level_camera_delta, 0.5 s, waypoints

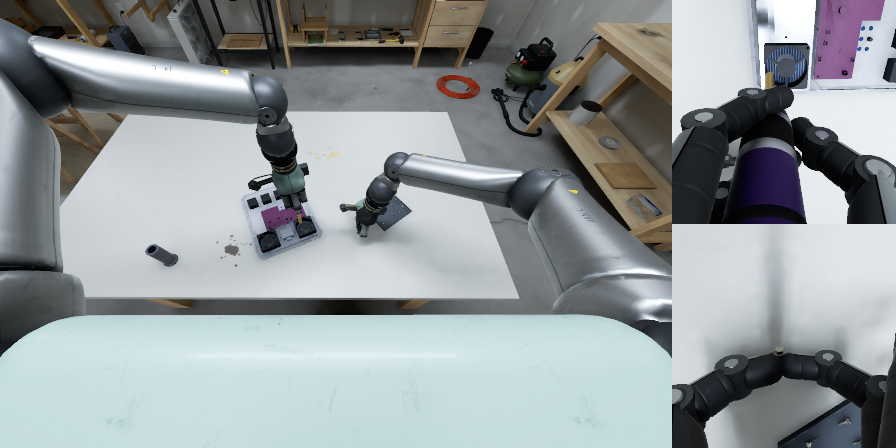R 80 718 400, -21 98 5, -9 -7 99, 0, tips 0 -10 128, 23 84 143, 0 5 130, -23 87 141. L -121 536 387, 0 100 5, -34 -5 94, 25, tips 0 11 144, 23 -3 147, 0 -31 146, -23 7 141. Base. Head 0 60. Camera 753, 0 87 49, 100 0 0

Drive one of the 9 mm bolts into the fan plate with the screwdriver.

R504486498500500501500t500505497i500505497m500493495r500502499 L500499500500500500485t500480490i500502499m500528490r500500500 B500500500
